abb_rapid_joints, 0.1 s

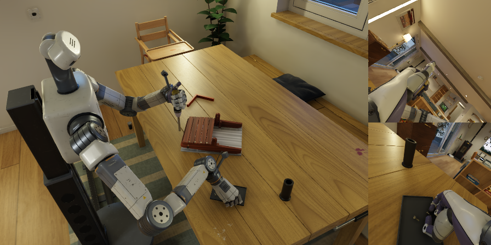R joints 30 52 -50 98 17 -85 114, 546 -392 -1, 19 7 -98, 34 -94 0, 5, tips 17 32 106, 18 60 107, 7 43 73, -10 40 66, -21 39 59. L joints 38 12 -42 104 127 -41 18, 395 -129 414, -72 -66 24, -70 65 -31, 0, tips 69 -93 80, 22 -49 86, 5 -44 82, -11 -41 78, -29 -46 74. Torso joints 681. Base. Camera 132 -1003 1037, 27 73 -63, 92 -40 -7
T_ROB_R: MoveAbsJ [30.2,52.2,-50.1,98.2,17.5,-84.7,113.9], vmax, fine, tool0;
T_ROB_R: g_MoveTo 4.7;
T_ROB_R: Set_thumb [17.3,31.8,106.1];
T_ROB_R: Set_index [18.2,60.0,107.1];
T_ROB_R: Set_middle [6.5,43.0,73.5];
T_ROB_R: Set_ring [-9.9,40.1,65.5];
T_ROB_R: Set_little [-21.2,38.9,59.0];
T_ROB_L: MoveAbsJ [38.2,11.6,-42.4,104.2,126.6,-41.1,17.5], vmax, fine, tool0;
T_ROB_L: g_MoveTo 0.0;
T_ROB_L: Set_thumb [68.5,-93.3,79.8];
T_ROB_L: Set_index [21.8,-49.2,86.4];
T_ROB_L: Set_middle [4.9,-43.7,81.6];
T_ROB_L: Set_ring [-11.1,-41.4,78.2];
T_ROB_L: Set_little [-28.8,-45.6,74.5];
Set_torso [680.6];
Set_base [0.0,0.0,0.0];

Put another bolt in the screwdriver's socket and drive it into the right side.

T_ROB_R: MoveAbsJ [30.0,52.2,-50.1,97.9,17.5,-84.4,114.0], vmax, fine, tool0;
T_ROB_R: g_MoveTo 7.8;
T_ROB_R: Set_thumb [16.8,31.7,106.8];
T_ROB_R: Set_index [17.1,64.8,108.9];
T_ROB_R: Set_middle [6.5,44.0,74.4];
T_ROB_R: Set_little [-21.1,38.9,59.4];
T_ROB_L: MoveAbsJ [38.5,11.6,-42.6,104.1,126.5,-41.0,17.6], vmax, fine, tool0;
T_ROB_L: Set_thumb [64.7,-95.4,80.1];
T_ROB_L: Set_index [21.8,-48.4,83.3];
T_ROB_L: Set_middle [4.9,-43.6,77.4];
T_ROB_L: Set_ring [-11.2,-41.8,74.6];
T_ROB_L: Set_little [-28.9,-45.5,73.7];
